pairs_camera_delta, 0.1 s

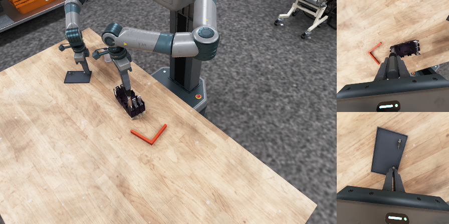R -486 -244 1495, 0 58 81, -12 -81 58, 5. L -191 -125 1132, 6 62 78, -49 -67 57, 29. Base. Camera 1083, 0 -59 -81

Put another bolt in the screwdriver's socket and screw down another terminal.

R: position x=+1 y=+1 z=+1 rotation rx=-0.1 ry=+0.1 rz=-0.1 grip=-5 | L: position x=+0 y=+3 z=+5 rotation rx=+0.3 ry=-0.2 rz=+0.1 grip=-29 | base forward=+0 left=+0 turn_left=+0.0
